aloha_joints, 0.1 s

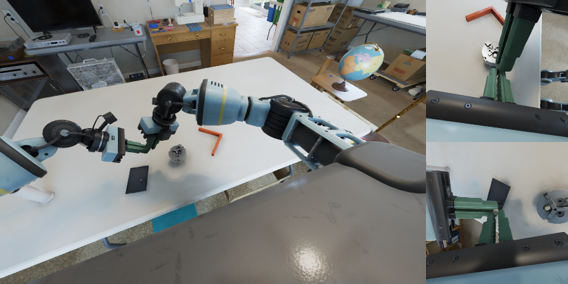R joints 94 14 -75 83 -94 66 41, 519 83 165, -1 57 -82, 37 -76 -53, 7. L joints 97 46 -87 95 -67 50 -53, 524 109 150, 3 -71 -71, -100 -4 0, 4. Torso joints 436. Base. Head -20 53. Camera 167 -25 579, 56 -21 -80, -34 -94 0
[1.699, 0.795, -1.518, 1.654, -1.172, 0.872, -0.924, 0.04, 1.639, 0.236, -1.313, 1.443, -1.647, 1.151, 0.718, 0.06, 0.436, 0.000, 0.000, 0.000, -0.349, 0.926]

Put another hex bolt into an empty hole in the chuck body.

[1.699, 0.796, -1.518, 1.654, -1.172, 0.872, -0.923, 0.17, 1.639, 0.236, -1.313, 1.444, -1.645, 1.151, 0.717, 0.00, 0.436, 0.000, 0.000, 0.000, -0.349, 0.926]
